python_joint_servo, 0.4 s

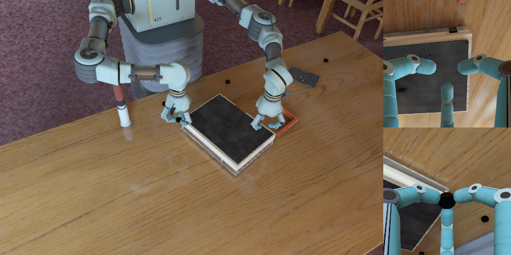R joints 89 32 -98 102 -123 98 25, 491 -133 101, 0 0 -100, -96 -27 0, 21, tips 0 -19 132, 16 9 132, -16 9 132. L joints 85 12 -86 42 -129 107 36, 663 147 110, 0 0 -100, 77 64 0, 34, tips 0 25 132, 22 -13 132, -22 -12 133. Torso joints 328. Base. Camera 1203 -451 1002, -56 30 -77, 45 89 1
right.servo_j([1.551, 0.551, -1.713, 1.784, -2.145, 1.713, 0.444])
right.gripper.move(0.021)
right.move_thumb(0.000, -0.019, 0.132)
right.move_index(0.016, 0.009, 0.132)
right.move_middle(-0.016, 0.009, 0.132)
left.servo_j([1.480, 0.203, -1.502, 0.730, -2.259, 1.861, 0.633])
left.gripper.move(0.034)
left.move_thumb(0.000, 0.025, 0.132)
left.move_index(0.022, -0.013, 0.132)
left.move_middle(-0.022, -0.012, 0.133)
torso.move(0.328)
base.move(0.000, 0.000, 0.000)

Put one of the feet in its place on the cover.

right.servo_j([1.545, 0.352, -1.700, 1.587, -2.128, 1.721, 0.440])
right.gripper.move(0.019)
right.move_thumb(0.000, -0.019, 0.131)
right.move_index(0.015, 0.009, 0.131)
right.move_middle(-0.014, 0.008, 0.131)
left.servo_j([1.480, 0.204, -1.502, 0.732, -2.259, 1.861, 0.634])
left.move_index(0.021, -0.013, 0.133)
left.move_middle(-0.022, -0.013, 0.132)
